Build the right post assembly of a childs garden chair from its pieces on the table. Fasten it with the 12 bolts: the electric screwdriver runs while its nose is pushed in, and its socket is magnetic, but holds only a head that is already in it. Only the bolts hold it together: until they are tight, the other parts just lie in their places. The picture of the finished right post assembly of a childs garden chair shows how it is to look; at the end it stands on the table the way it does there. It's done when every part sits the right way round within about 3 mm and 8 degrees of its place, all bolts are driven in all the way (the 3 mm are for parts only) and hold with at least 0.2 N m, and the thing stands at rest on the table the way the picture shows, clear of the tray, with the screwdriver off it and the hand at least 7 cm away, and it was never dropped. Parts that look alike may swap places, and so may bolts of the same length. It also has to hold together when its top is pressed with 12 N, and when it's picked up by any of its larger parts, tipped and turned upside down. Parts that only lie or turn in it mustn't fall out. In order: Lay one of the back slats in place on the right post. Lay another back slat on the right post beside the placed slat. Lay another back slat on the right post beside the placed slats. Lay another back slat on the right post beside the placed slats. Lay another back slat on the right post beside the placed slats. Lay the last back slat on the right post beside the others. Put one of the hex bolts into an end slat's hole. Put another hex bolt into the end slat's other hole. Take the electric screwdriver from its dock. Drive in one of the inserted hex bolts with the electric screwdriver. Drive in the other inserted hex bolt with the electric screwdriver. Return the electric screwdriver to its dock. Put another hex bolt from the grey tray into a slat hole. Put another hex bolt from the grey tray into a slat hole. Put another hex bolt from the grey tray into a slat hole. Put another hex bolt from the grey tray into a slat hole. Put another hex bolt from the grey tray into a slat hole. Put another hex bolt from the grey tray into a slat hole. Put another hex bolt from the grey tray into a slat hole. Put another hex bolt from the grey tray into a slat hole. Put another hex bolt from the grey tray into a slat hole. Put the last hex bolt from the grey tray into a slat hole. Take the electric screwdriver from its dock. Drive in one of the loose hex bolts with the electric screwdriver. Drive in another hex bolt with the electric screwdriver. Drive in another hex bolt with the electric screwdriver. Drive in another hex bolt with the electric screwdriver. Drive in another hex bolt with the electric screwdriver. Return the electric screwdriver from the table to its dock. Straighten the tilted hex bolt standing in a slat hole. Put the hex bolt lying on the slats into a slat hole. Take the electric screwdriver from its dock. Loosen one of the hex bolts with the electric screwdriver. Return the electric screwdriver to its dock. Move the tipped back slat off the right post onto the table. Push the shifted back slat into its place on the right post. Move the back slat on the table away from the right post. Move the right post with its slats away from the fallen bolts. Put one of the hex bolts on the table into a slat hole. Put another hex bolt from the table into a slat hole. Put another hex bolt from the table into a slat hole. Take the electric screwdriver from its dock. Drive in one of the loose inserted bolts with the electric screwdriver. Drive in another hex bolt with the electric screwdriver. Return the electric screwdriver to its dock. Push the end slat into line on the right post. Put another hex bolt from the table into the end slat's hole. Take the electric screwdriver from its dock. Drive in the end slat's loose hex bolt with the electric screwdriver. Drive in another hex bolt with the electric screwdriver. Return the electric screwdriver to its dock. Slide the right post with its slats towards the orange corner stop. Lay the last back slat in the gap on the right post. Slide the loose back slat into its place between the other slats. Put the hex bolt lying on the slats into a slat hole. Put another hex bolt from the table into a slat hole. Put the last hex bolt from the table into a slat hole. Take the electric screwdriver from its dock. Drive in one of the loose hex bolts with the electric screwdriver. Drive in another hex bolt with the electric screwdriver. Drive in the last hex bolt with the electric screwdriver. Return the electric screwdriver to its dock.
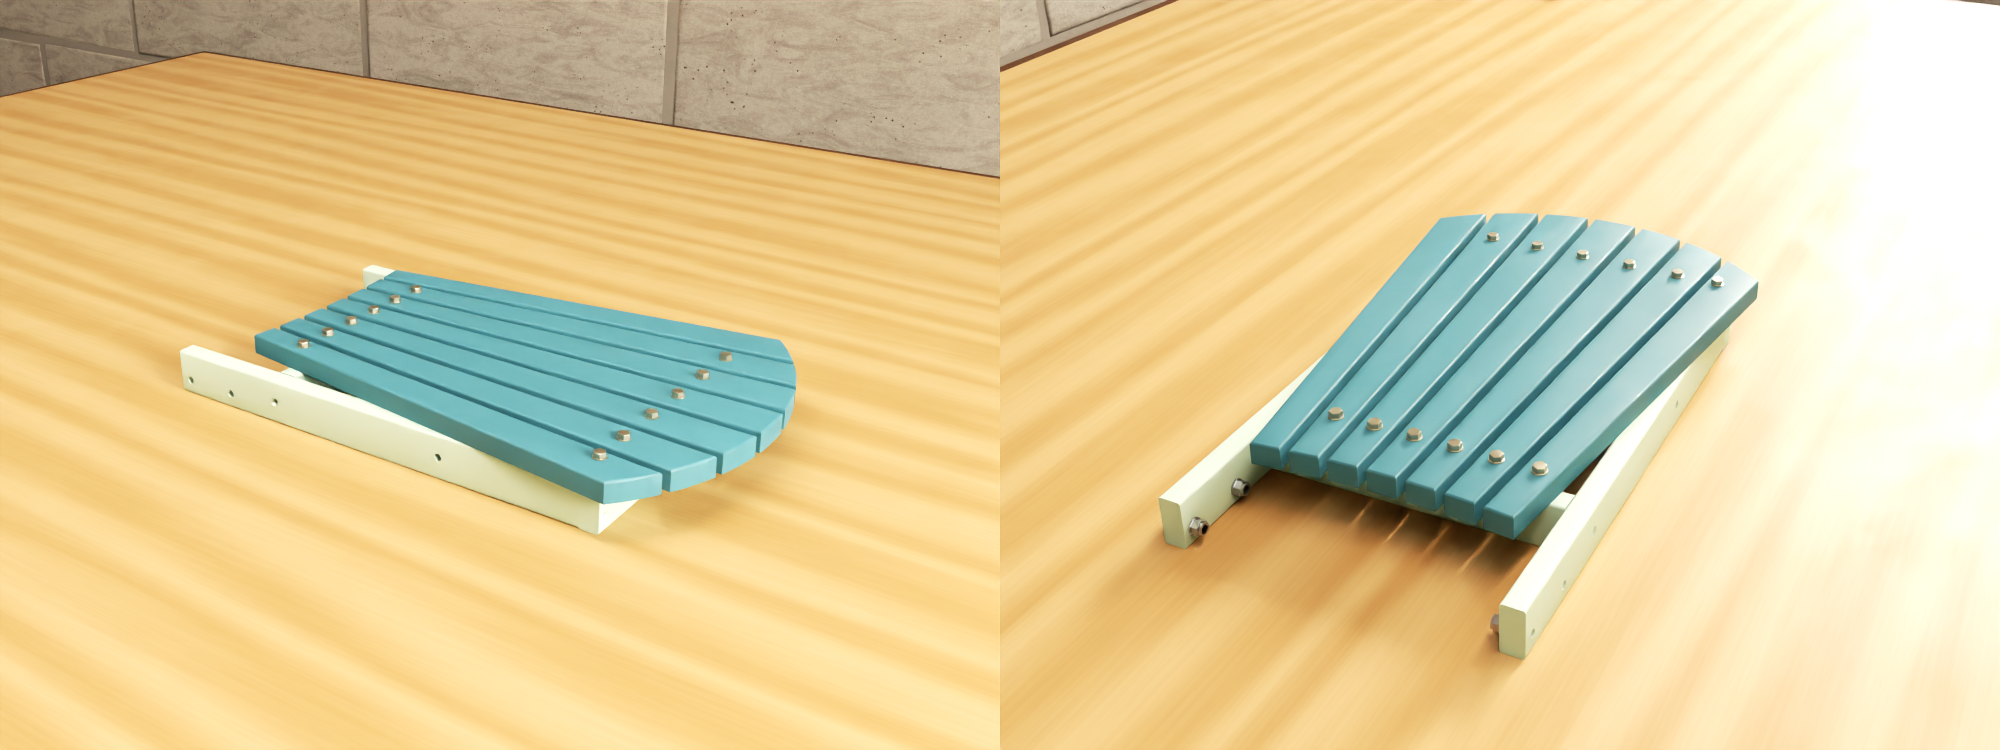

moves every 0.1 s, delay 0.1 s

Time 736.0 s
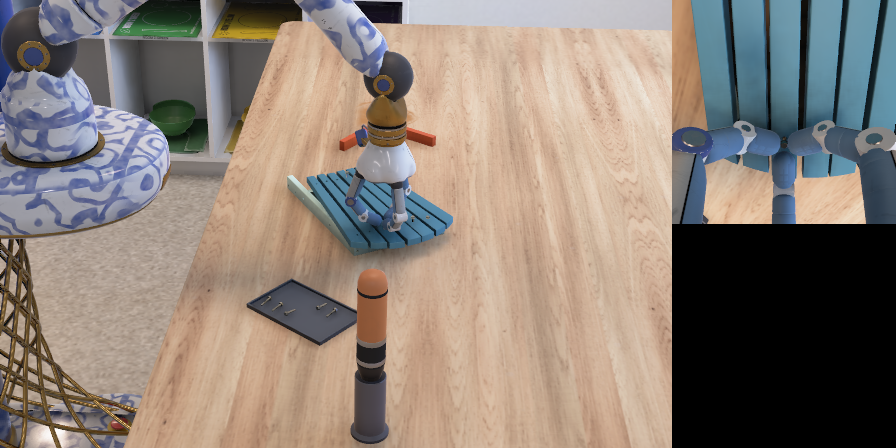C529 R520716640499600500599501489009t500488633i511506633m489506633e460599653

R500490500
R500490500
hold
R500499500
hold
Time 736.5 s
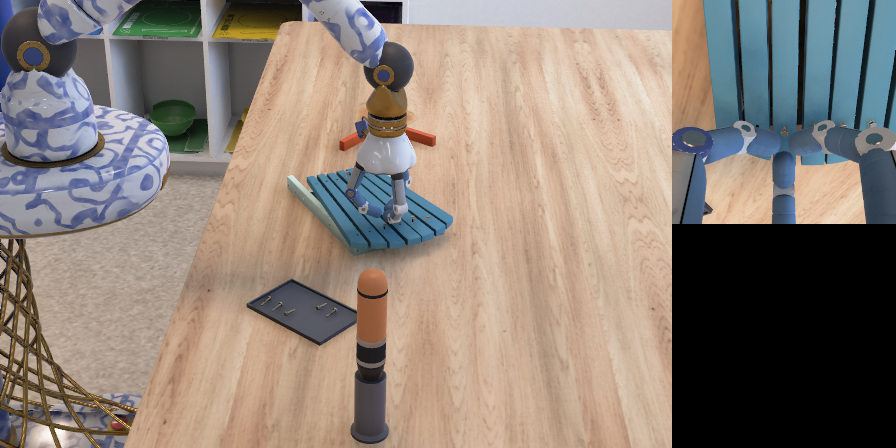C529 R520713640499600500599501489009t500488633i511506633m489506633e459598653

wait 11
R497494498
R493487494
R486485488500493500500
R480489483500484500500
R475494480500474500500
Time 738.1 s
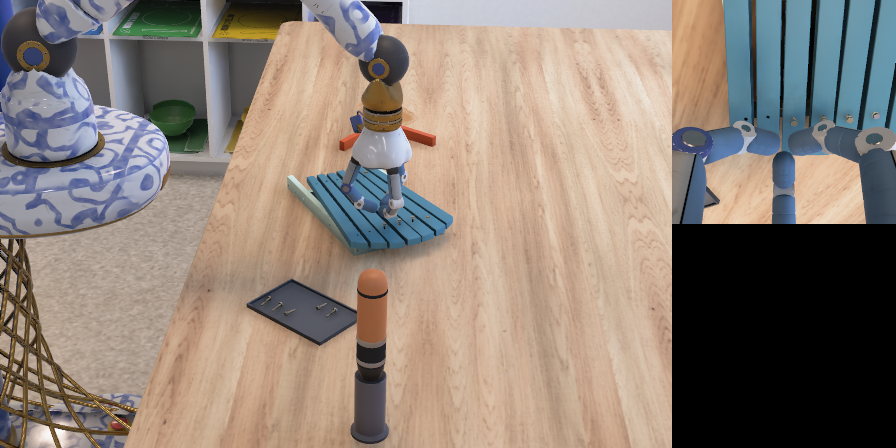C529 R517709638499600500600501492009t500488633i511506633m489506633e456594651

R474496480500467500500
R474498480500464501500
R474499479500463501500
R475499479500463501500
R475499479500463500500
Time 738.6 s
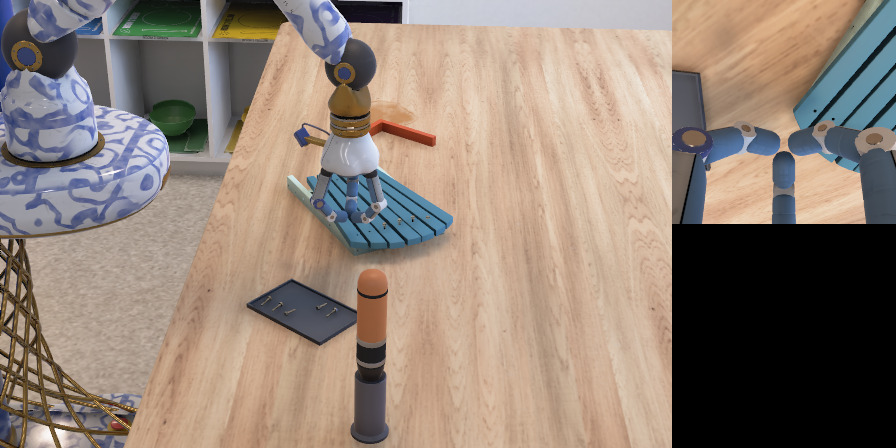C529 R505707627500600500588500548009t500488633i511506633m489506633e449586640

R474500479500463500500
R474500479500463500500
R475500479500463501500
R475500479500463501500
R475501479500463500500
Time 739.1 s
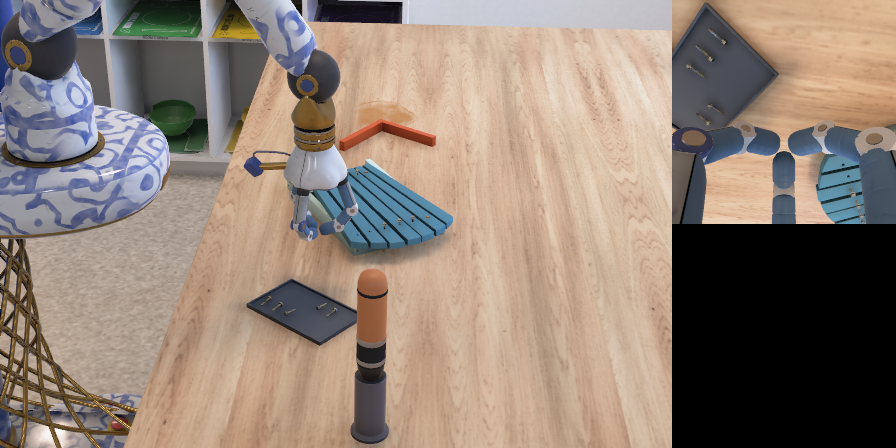C529 R491707614500600500533500594009t500488633i511506633m489506633e439582626

R475503479500463500500
R476507480500469500500
R478512481500478500500
R482516485500487500500
R487518489
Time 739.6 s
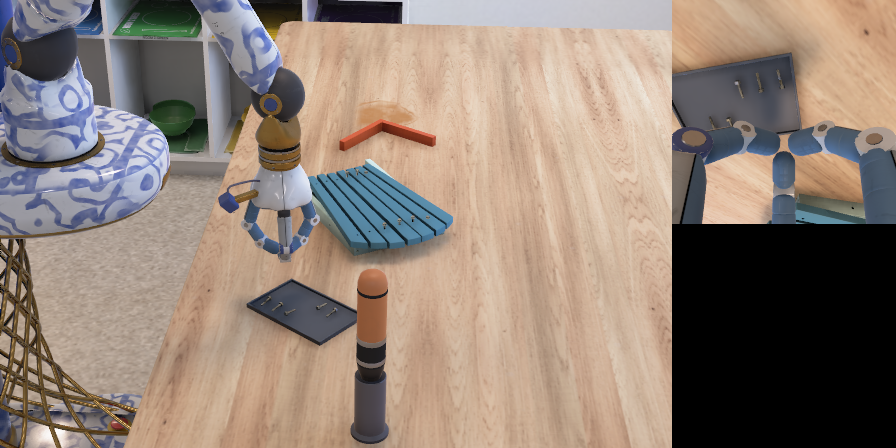C529 R479711603500600500480500598009t500488633i511506633m489506633e433583615

R491518493
R494517496
R496511498
hold
R500500500
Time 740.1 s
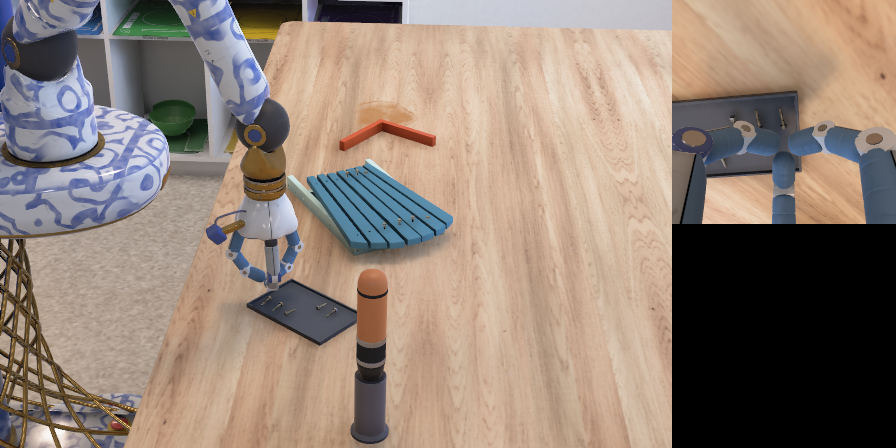C529 R476719600500600500478500598009t500488633i511506633m489506633e435586612

hold
R500500500
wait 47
R500500500500500501500
R501505500502500505500
R502510500504501510500
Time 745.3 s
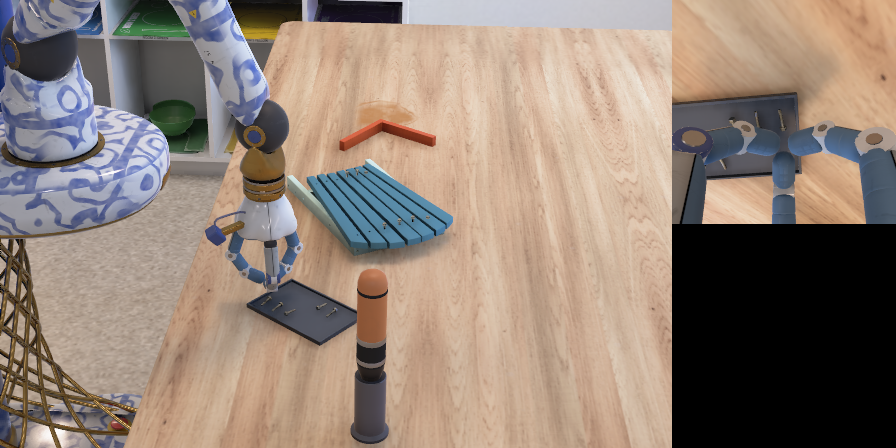C529 R476719600500600500478500598009t500488633i511506633m489506633e436586612

R502514500504502511500
R501515500503501509500
R501513500501500505500
R501509499500500502500
R500505500
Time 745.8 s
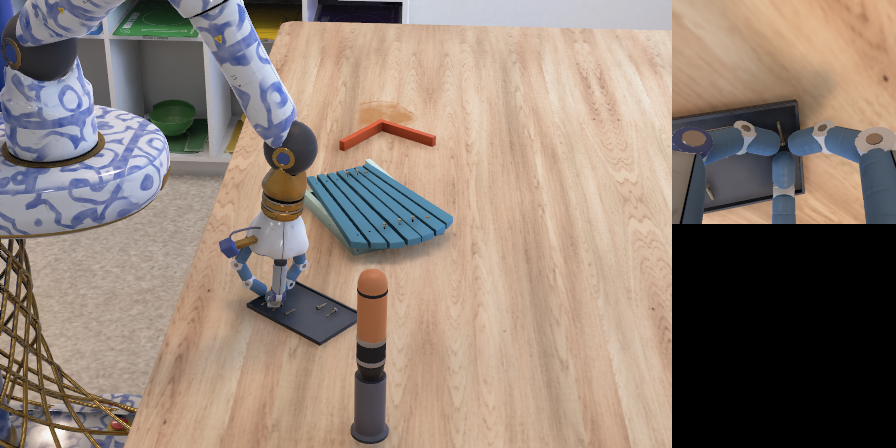C529 R476726600484599504480493598009t500488633i511506633m489506633e443596609

hold
hold
Rt500502500i498499500m502499500
Rt500505500i496498500m504498500
Rt500505500
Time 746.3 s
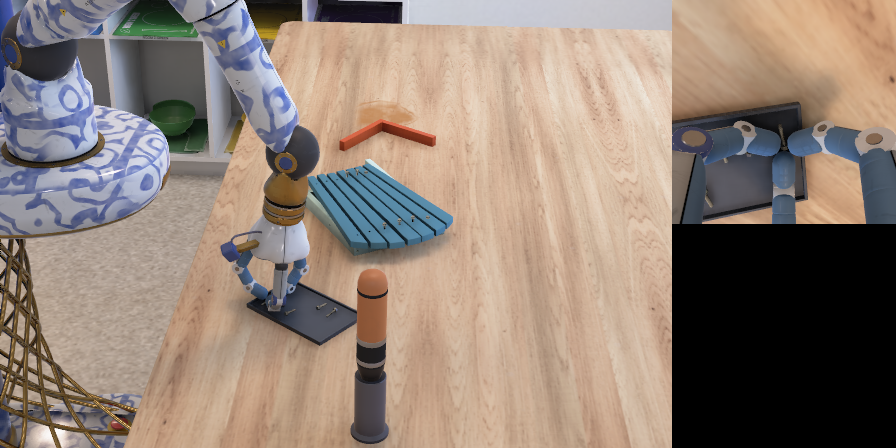C529 R476726600484599504480493598006t500489633i510506632m490506632e444596609

Rt500505500i496498500m504498500
Rt500501499i499499499m501499499
Rt500502498i497498497m504498497
Rt500502497i496497496m504497496
hold
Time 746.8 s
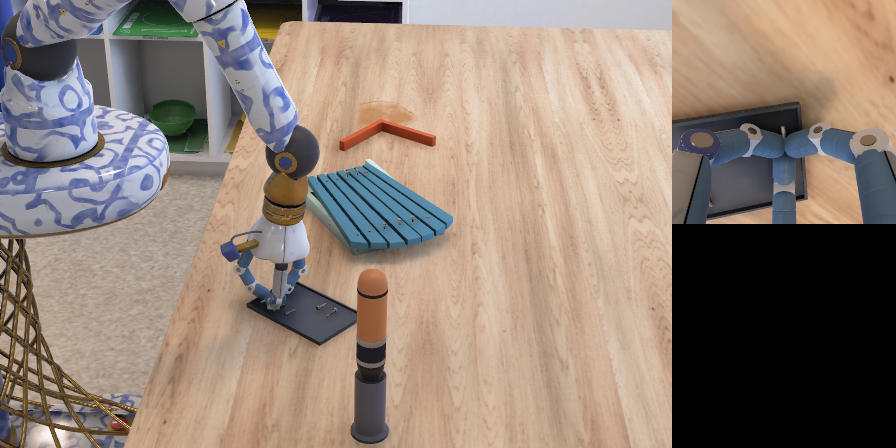C529 R476726600484599504480493598001t500492632i508505632m493504632e444596609

Ri496498497
hold
Rt500503498i495497497m505497497
Rt500504497i494497495m505497496
R500498500
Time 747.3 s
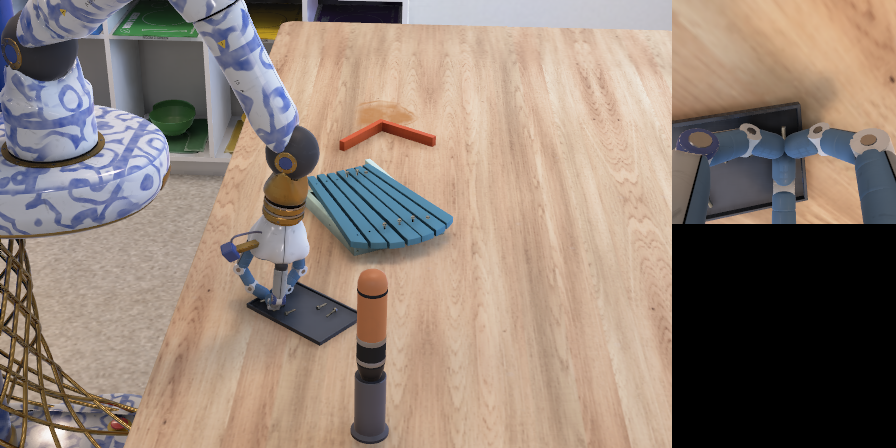C529 R476726600484599504480493598001t500492632i508505632m493504632e444596609

R500496500i494497496
R499494500
R499492500t500504498m505498497
R500490500
R500490500
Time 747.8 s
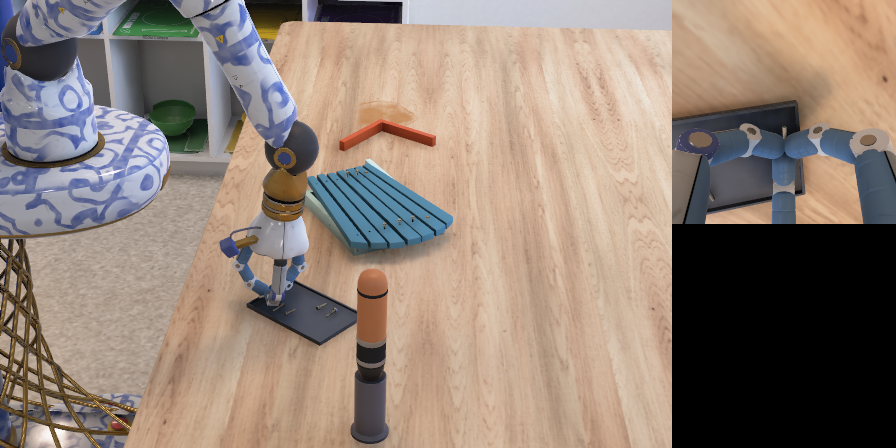C529 R476724600485599504480493598001t500492632i508505632m493504632e443594610

R500494500
hold
hold
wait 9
R500499500
R500495500t500503497m504498498
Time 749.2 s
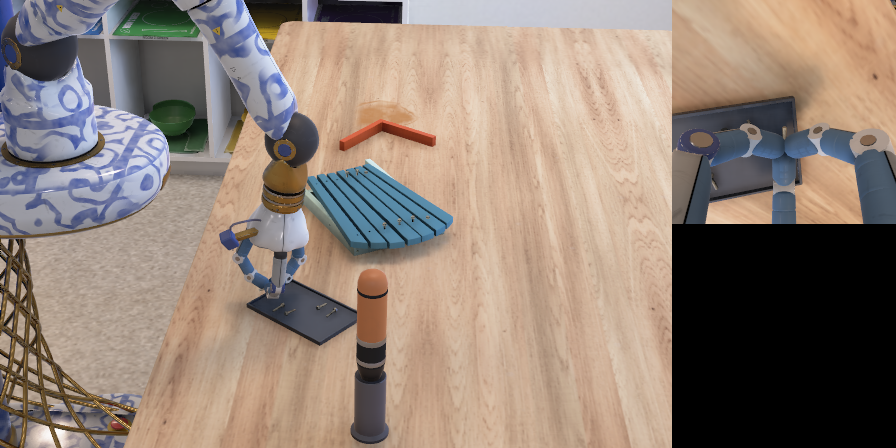C529 R476721600484599504480493598001t500492632i508505632m493504632e441593610

R500488500
R501480501i495497495m504499498
R502473503t500503498i495497496e491484511
R510473511500503500500
R519477522499508500500m503499498
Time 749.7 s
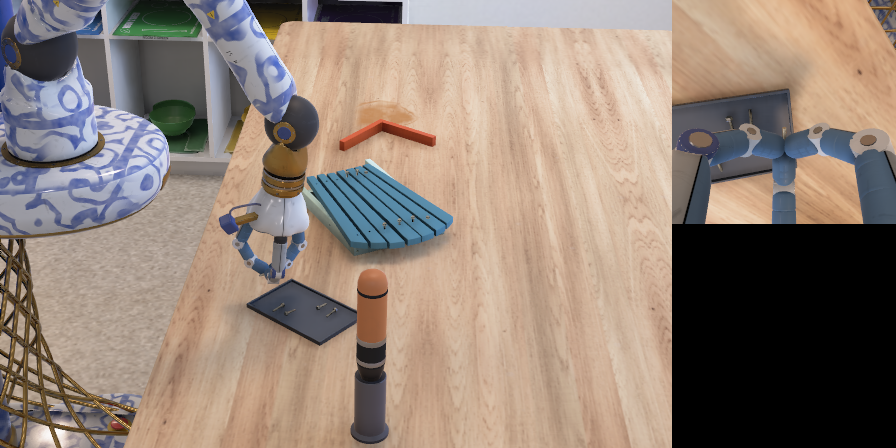C529 R476714601485599504480493598001t500492632i508505632m493504632e438588613

R527485530496516499500
R530493534494524498500
R531498536494529497500
R531499536494530497500
R531499537494530496500
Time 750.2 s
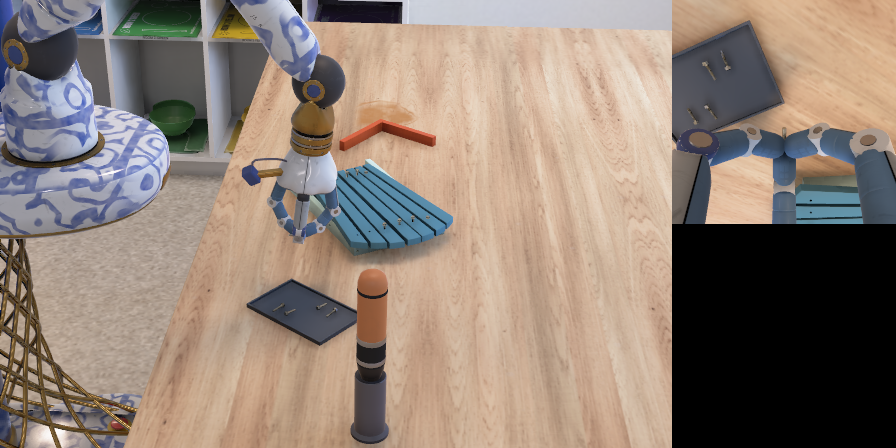C529 R489707616488599501513500599001t500492632i508505632m493504632e442584626

R532500537494530496500
R532500537495531495500
R532500536496531495500
R531500536496531494500m503499499
R531500537496530494500
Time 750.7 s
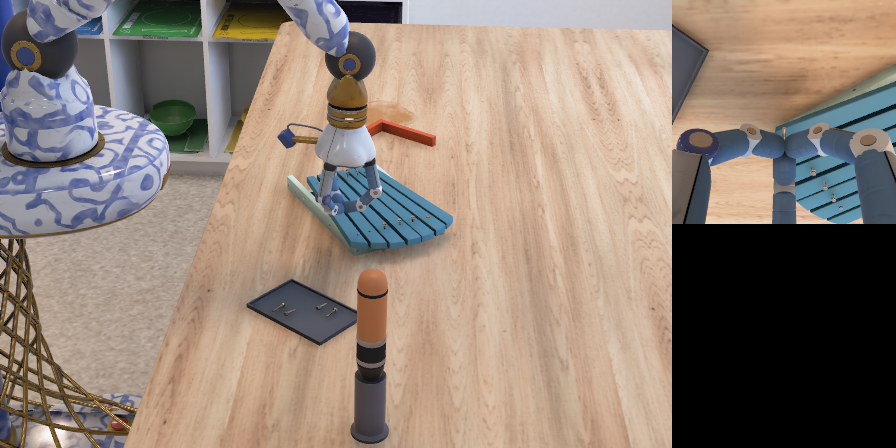C529 R504707636495600496563506577001t500492632i508505632m493504632e450587643

R531500537496530494500
R532499537497530494500
R530500535498529493500
R528501533498528493500
R526502530498525494500
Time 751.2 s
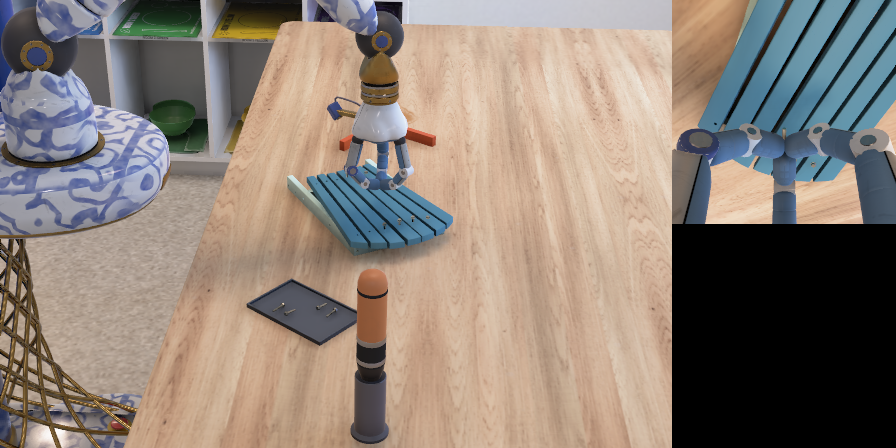C529 R520707655502600491594501533001t500492632i508505632m493504632e455593661

R524504527499521494500m503498499
R519508522499514496500
R514512517
R510514511500501499500m503498498
R506514507
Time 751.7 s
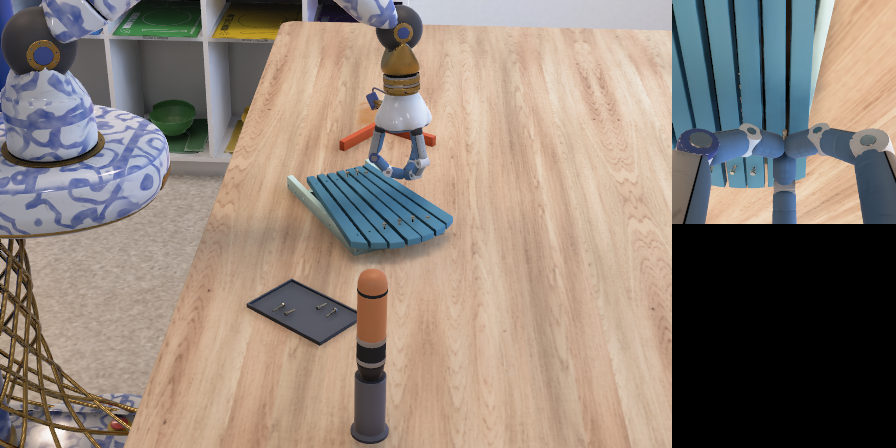C529 R530710669506599488600494503001t500492632i508505632m493504633e459602673

R503510503
hold
hold
hold
hold
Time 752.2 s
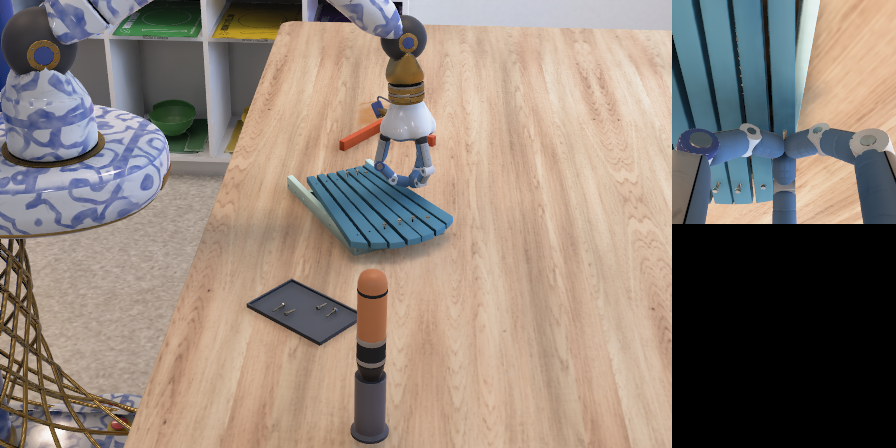C529 R532714671507599488600494503001t500492632i508505632m493504633e461606674

R500500500
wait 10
R498502499t500504497i494496495m504496496
R495505498500498500500i493496494m505496496
R493506498500497500500t500505497
R494505498
R497504499
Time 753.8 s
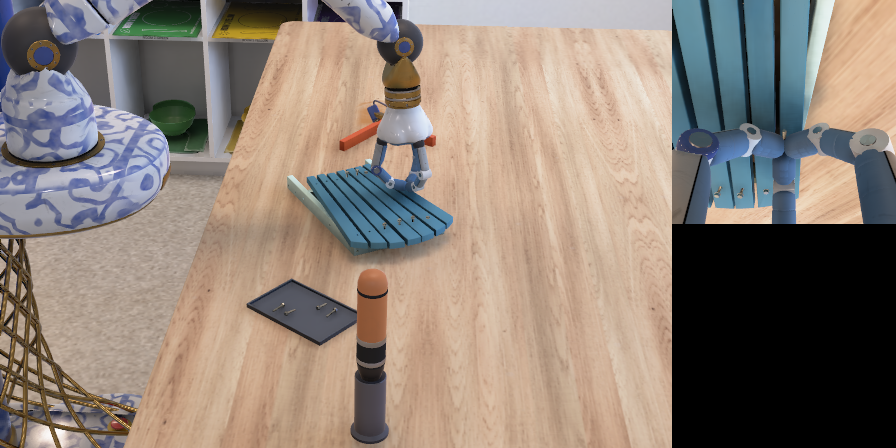C529 R530716670507599488600494505001t500492633i508504632m493504632e461606673

R499503499
R500503500
hold
Rt500502498i497498497m503498498
Rt500500499i499500500m501500500
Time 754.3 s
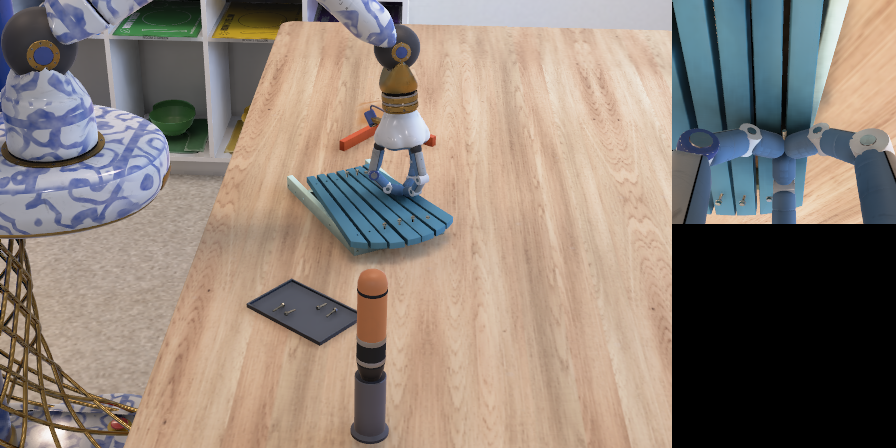C529 R530718670507599488600494505001t500492633i508504632m493504633e461606673

Rt500499500i501501500m499501500
Rt500498500i502501500m498501500
Rt500497501i503501500m497501500
Rt500495500i504502500m495502500
Rm496502500
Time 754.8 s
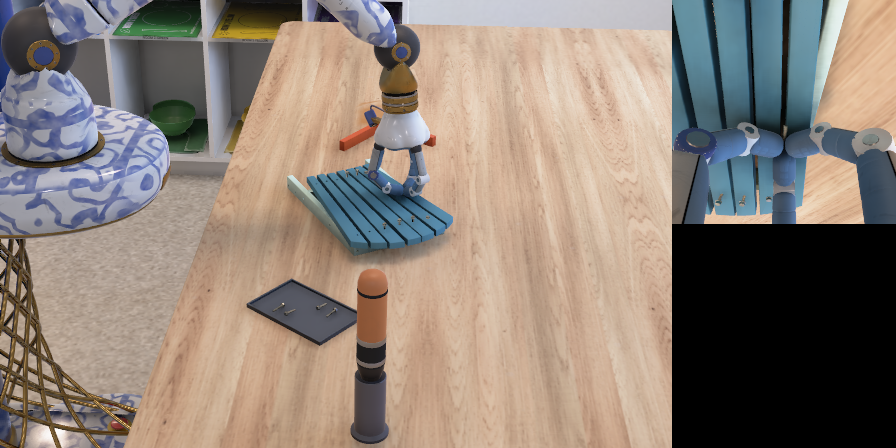C529 R530718670507599488600494505005t500489633i510505632m491505633e461606673

hold
Ri501501501
hold
R499500500503500502500
R499501501510500506500
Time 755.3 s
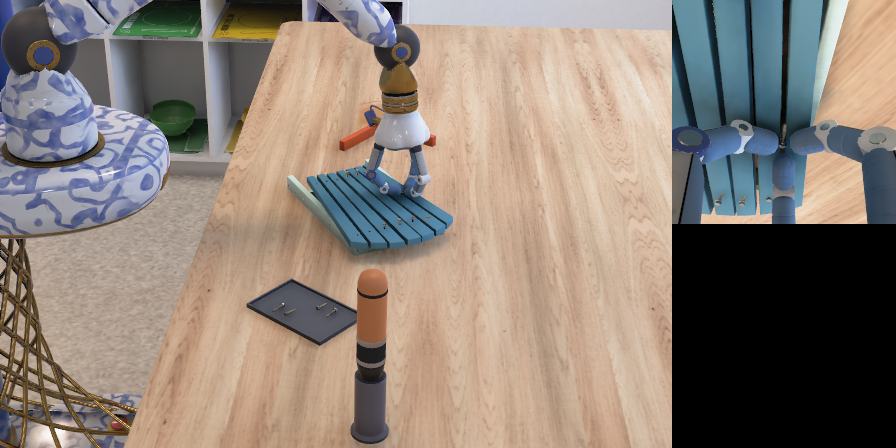C529 R530718670506599489600495505012t500486632i512507633m488507633e461606672

R500501500512492507500
R501501499507480505500
R500500500502471502500
R500499501501468500500
R500499499501485500500
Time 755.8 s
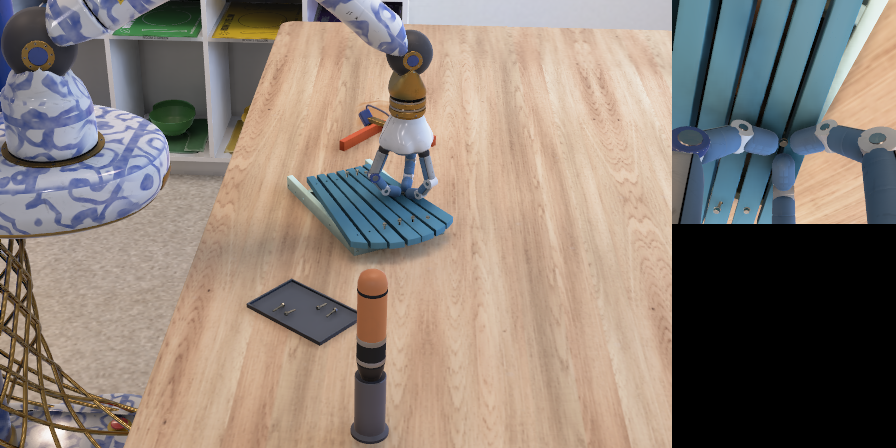C529 R529719671499600499594501535012t500486632i512507633m488507633e464608664

R500500499500515500500
R500500500500538500500
R500500500500546500500
R500499500500547500500
R500500500500547500500e498502518
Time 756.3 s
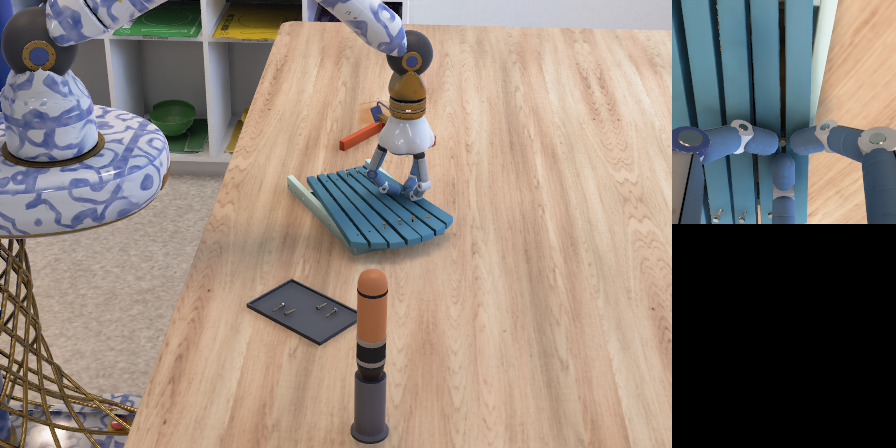C529 R529718670499600501600501493012t500486632i512507633m488507633e464608665

R500500500500525500500
R500500500500487500500
R500500500500467500500
R500500499500469499500
R500500500500481500500
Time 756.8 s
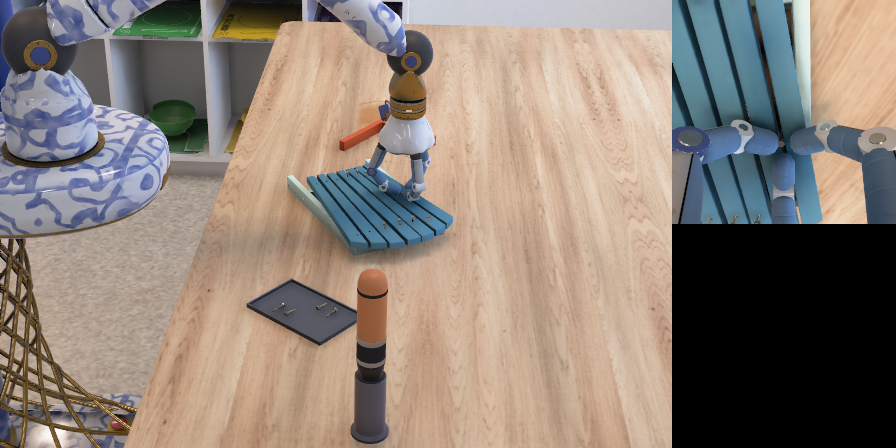C529 R530719670499600501600501495012t500486632i512507633m488507633e464608667

R500499500500492500500
hold
hold
hold
Rt500505500i496497500m504498500
hold
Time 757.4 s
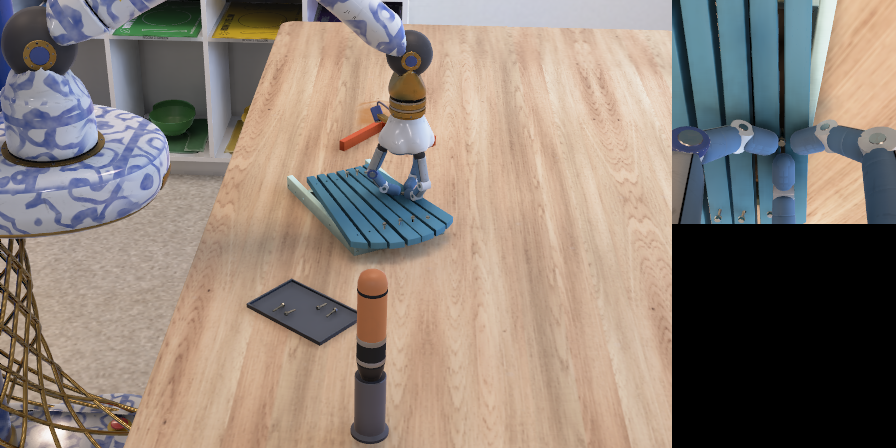C529 R530718670499600501600501502012t500486632i512507633m488507633e464608667

Rt500505500i495497500m505498500
Rt500505500i495497500m505498500
Rt500505500i495497500m505497500
Rt500500499i499499499m501499499
Rt500502497i497498496m503498496
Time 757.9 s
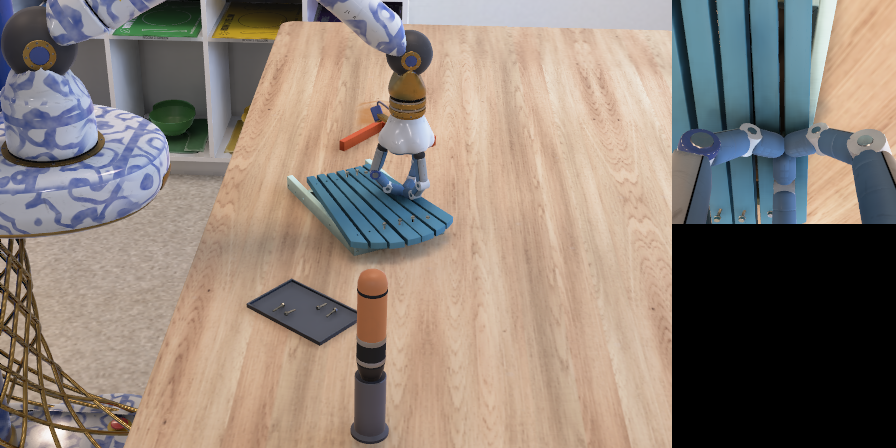C529 R529718670499600501600501502000t500492633i507504634m493505634e464608667

Rt500503496i495497494m505497494
Rt500505497i494497495m506497495
hold
R500499500i493496495m507496495
R500496500t500505497
